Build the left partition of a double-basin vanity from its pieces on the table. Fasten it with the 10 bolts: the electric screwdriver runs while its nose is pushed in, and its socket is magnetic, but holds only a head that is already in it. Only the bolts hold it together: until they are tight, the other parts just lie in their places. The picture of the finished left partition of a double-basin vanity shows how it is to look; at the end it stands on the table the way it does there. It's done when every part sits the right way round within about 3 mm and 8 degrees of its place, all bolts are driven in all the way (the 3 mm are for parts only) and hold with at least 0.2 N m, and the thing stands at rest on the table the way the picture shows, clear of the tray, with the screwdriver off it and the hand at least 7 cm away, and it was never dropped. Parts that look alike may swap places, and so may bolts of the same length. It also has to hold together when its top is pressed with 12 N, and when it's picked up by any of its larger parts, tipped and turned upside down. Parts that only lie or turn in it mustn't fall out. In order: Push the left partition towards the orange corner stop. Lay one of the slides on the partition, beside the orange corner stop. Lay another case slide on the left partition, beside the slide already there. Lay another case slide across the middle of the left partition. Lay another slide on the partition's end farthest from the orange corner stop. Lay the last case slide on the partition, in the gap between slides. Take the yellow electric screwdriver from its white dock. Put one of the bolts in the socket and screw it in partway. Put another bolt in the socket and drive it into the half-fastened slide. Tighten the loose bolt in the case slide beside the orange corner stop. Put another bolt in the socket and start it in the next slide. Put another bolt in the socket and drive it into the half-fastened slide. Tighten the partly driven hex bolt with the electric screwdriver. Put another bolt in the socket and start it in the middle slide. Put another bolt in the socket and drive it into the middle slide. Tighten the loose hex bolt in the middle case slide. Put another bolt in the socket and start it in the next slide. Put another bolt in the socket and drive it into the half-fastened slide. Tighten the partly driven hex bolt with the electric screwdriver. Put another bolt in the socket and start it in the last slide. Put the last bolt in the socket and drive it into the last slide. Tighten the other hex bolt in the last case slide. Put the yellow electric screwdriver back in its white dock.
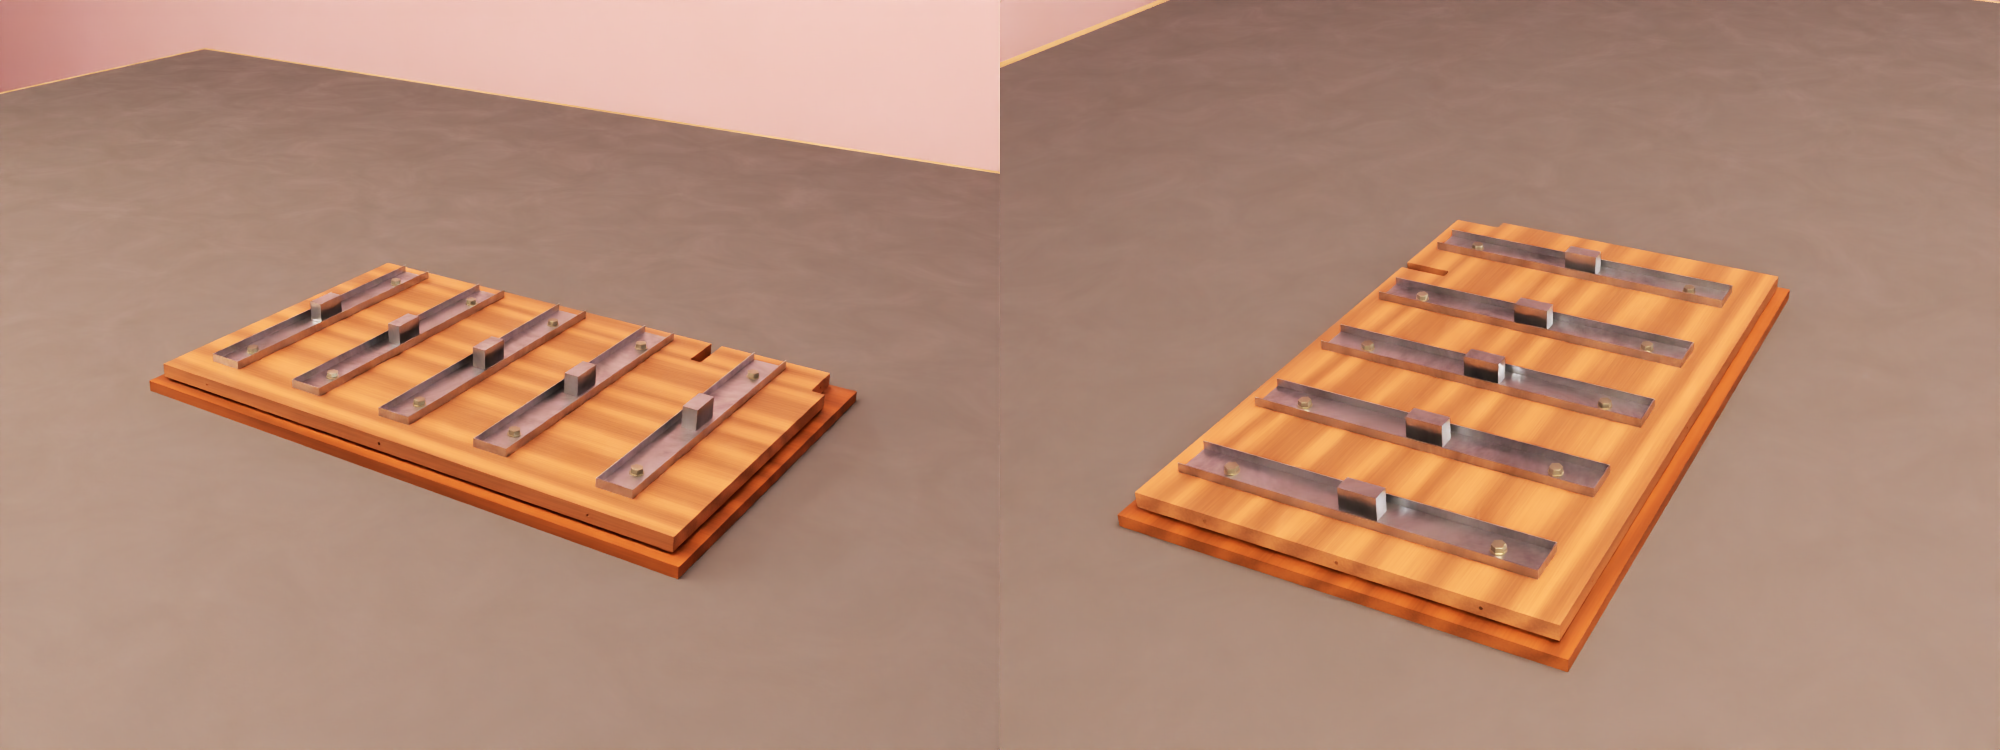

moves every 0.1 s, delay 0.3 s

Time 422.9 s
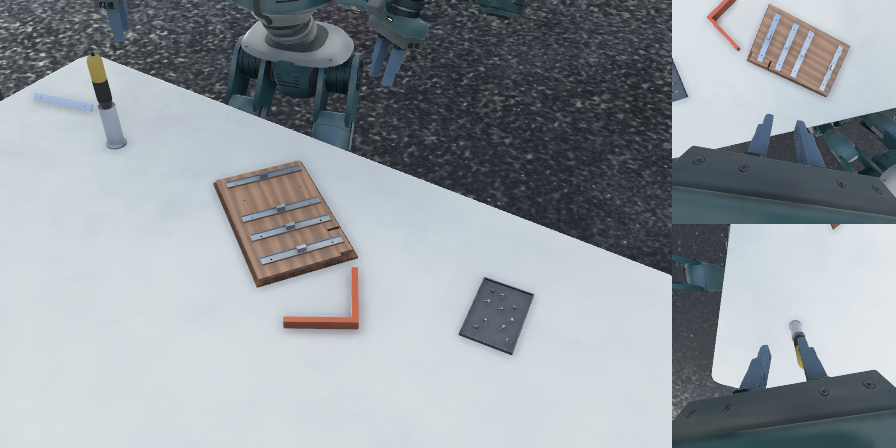C544 R387668573499600500500500400038e338635622 L523665522474595482445501584030e589646575

R455503525501505501500
R456508525501505500500
R459516523500505500500
R464527520500505500500
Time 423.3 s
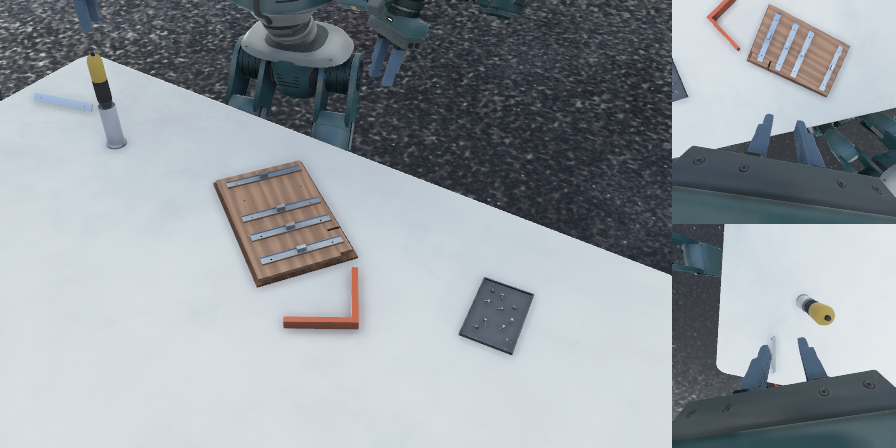C544 R367669583500600500494500400038e334641643 L523665522474595482445501584030e589646575

R469536517500505501500
R473543514501506501500
R477545513500505500500e507509525
R479546511500505500500
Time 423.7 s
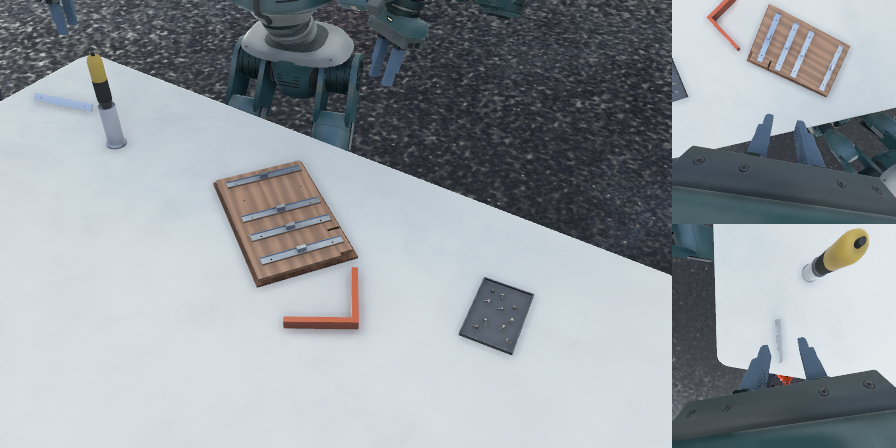C544 R351677592500600500486500401038e335645660 L523665522474595482445501584030e589646575

R480545511500505500500
R480545511500505500500
R480546512500505501500
R481547511500505501500
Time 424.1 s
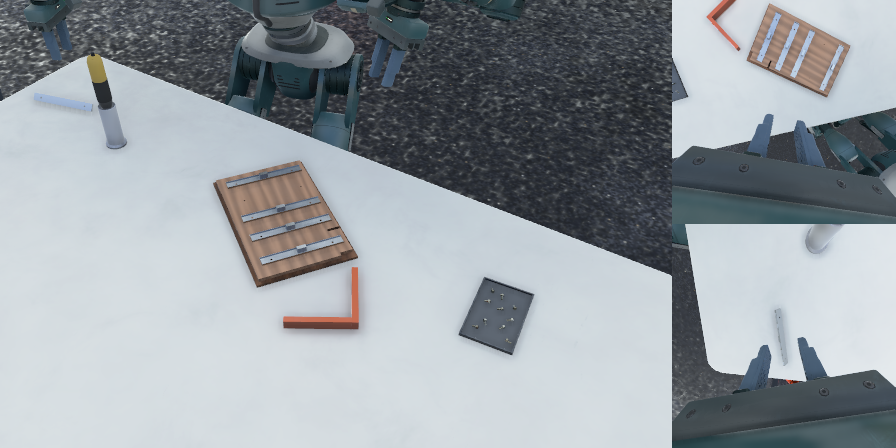C544 R341696598500600501479501402038e338649671 L523665522474595482445501584030e588647574

R484545509500504500500
R488538507500503500500e500503500
R492530505 Le501497501
R496520503e499502498
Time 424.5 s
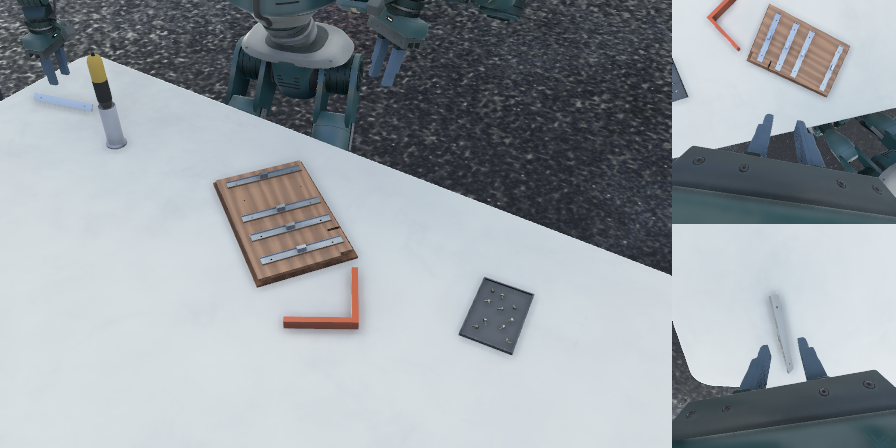C544 R333716602500600501472501404038e339649676 L523665522474595482445501584030e588647574

R499512501 Le501496502
R501506500e500505501
Le501497501
Re501503502
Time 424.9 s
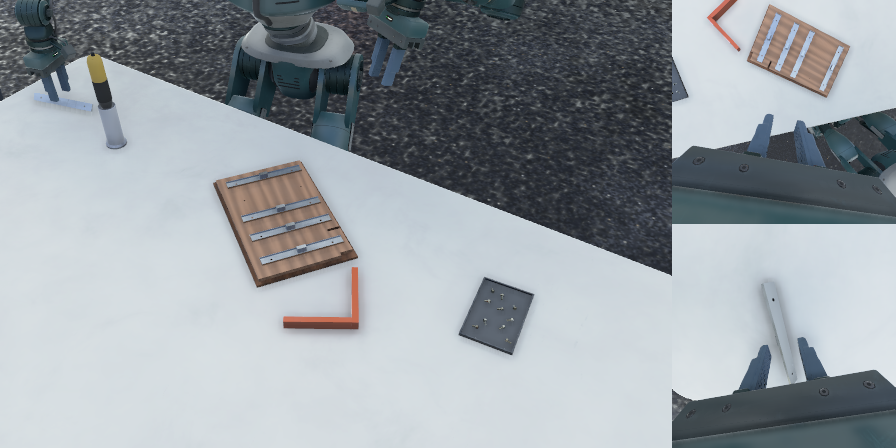C544 R330727604500600501470501405038e339648675 L523665522474595482445501584030e588647574

Le501496502
Re501503502
Le501497501
Re501503502
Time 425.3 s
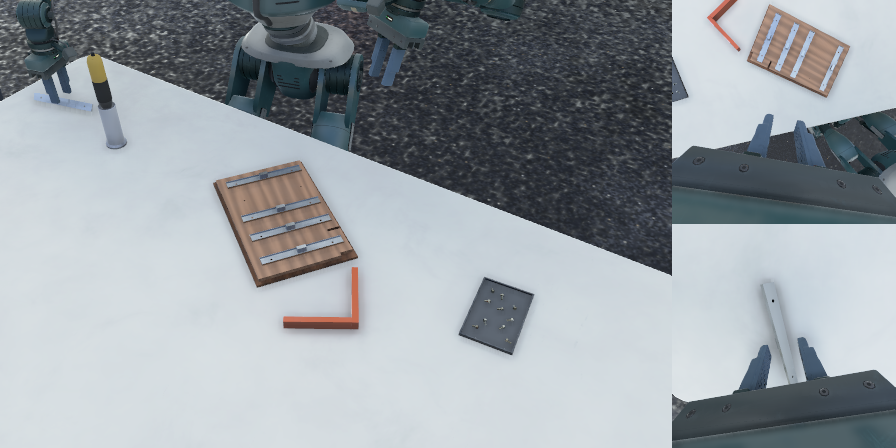C544 R331728604500600501470501405038e339649675 L523665522474595482445501584030e588647574

Le501497501
Re501503502
Le501497501
Re501504502
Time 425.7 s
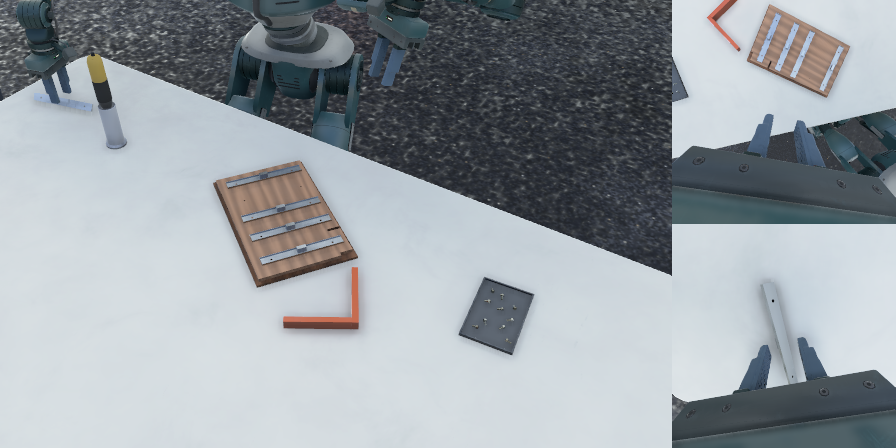C544 R331728604500600501470501405038e339649675 L523665522474595482445501584030e588647574

Le501496502
Re501503502
Le501496502
Re501504502
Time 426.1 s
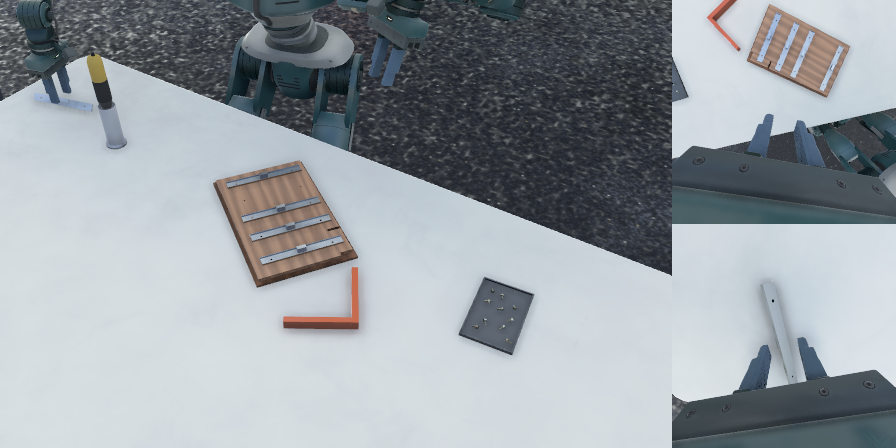C544 R331728604500600501470501405038e339649675 L523665522474595482445501584030e588647574

Le501497501
Re501503502
Le501497501
Re501503502
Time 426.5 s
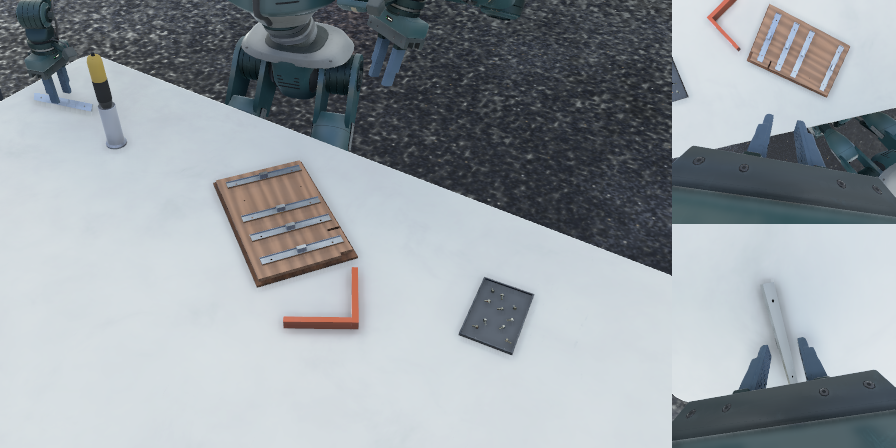C544 R331728604500600501470501405038e339649675 L523665522474595482445501584030e588647574

Le501497501
Re501503502
Le501496501
Re501503502
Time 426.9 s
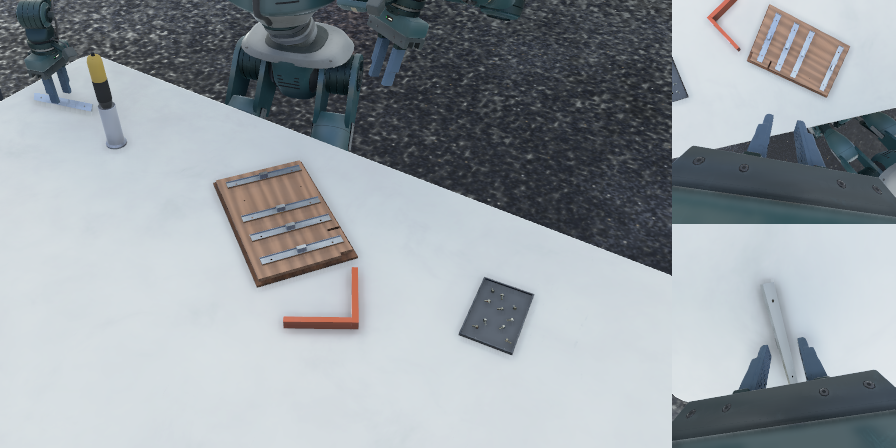C544 R331728604500600501470501405038e339649675 L523665522474595482445501584030e588647574

Le501497502
Re501504502
Le501496501
Re501503502
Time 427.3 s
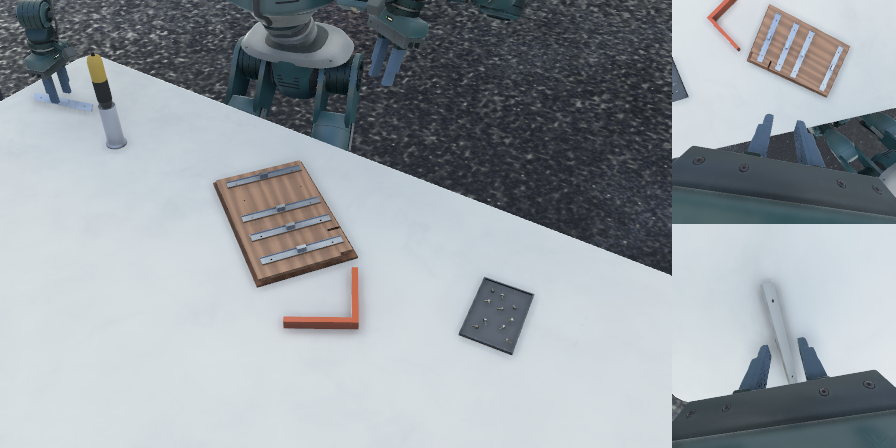C544 R331728604500600501470501405038e339648674 L523665522474595482445501584030e588647574

hold
hold
hold
hold
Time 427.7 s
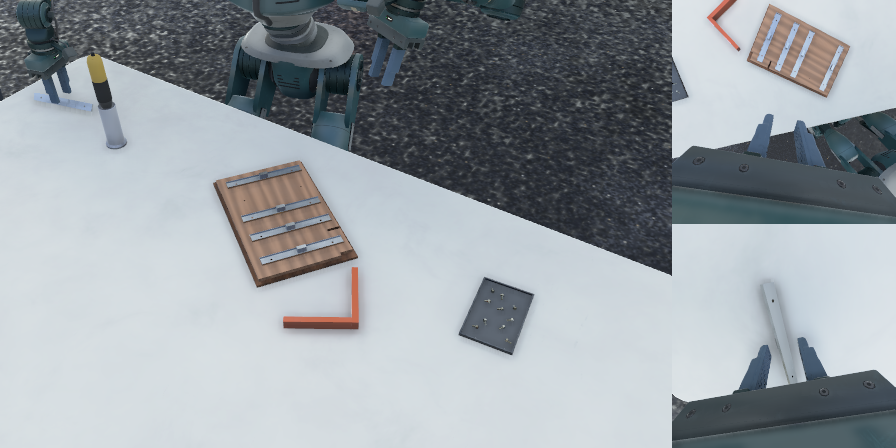C544 R331728604500600501470501405038e339649675 L523665522474595482445501584030e588647574

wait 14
R500501500
R500504501
R499506502
R499507502
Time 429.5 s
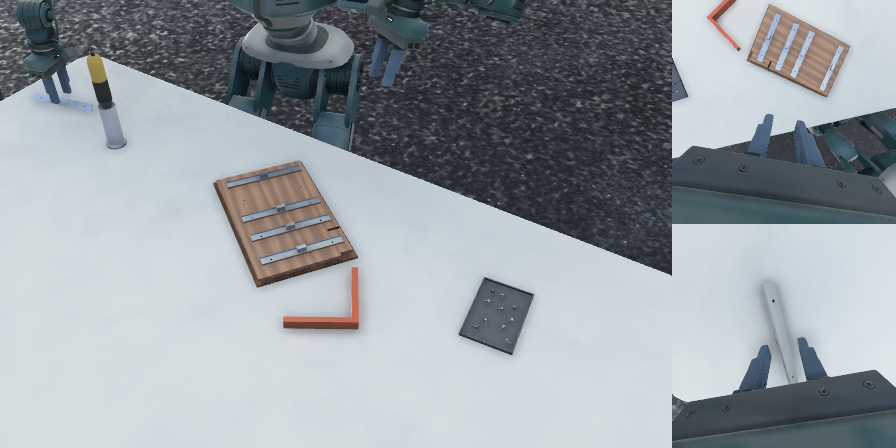C544 R331728604500600501470501405038e339649675 L523665522474595482445501584030e588648574

R499506501
R500505501
R500505501
R500505501
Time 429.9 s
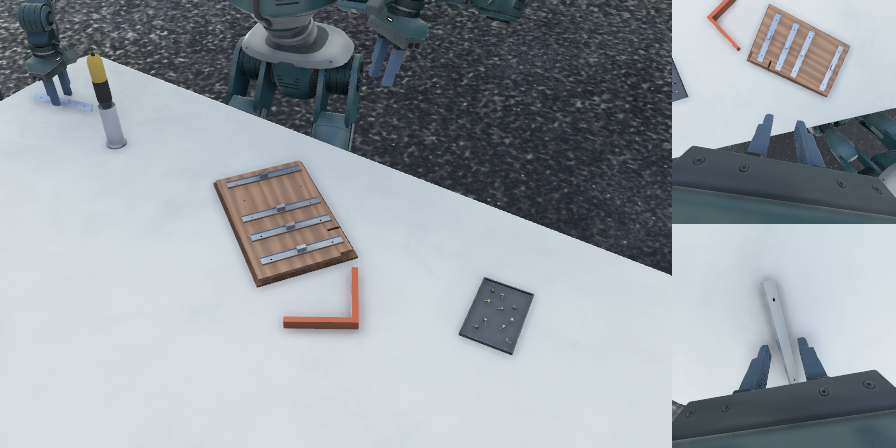C544 R330730605500600501470501405038e339649675 L523665522474595482445501584030e588648574

R500505500
R500505500
R500505500
R500505500499501500500
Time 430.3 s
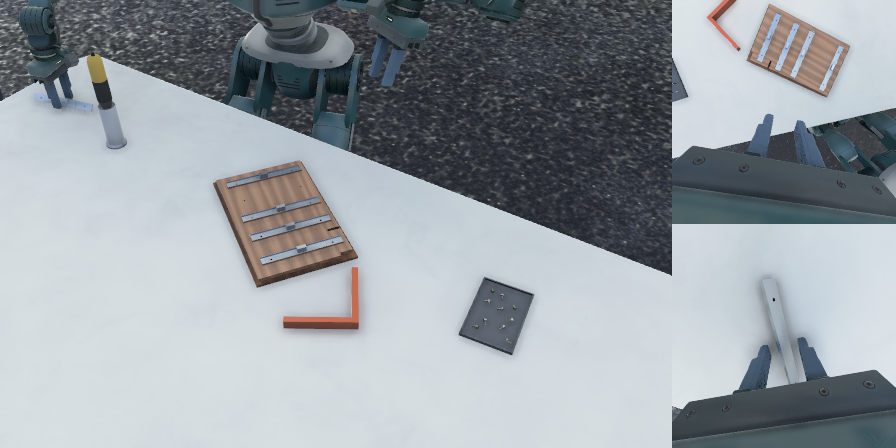C544 R330732605500600501470501405038e339650674 L523665522474595482445501584030e588648574

R500500500500500500500
hold
hold
hold
